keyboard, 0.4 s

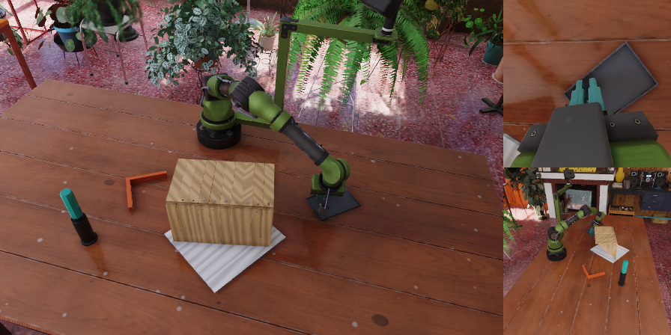R 246 863 769, 4 91 42, 100 0 -8, 11. Camera 887, 2 70 72, 100 -2 0

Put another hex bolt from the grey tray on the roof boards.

> a1 f1 x11
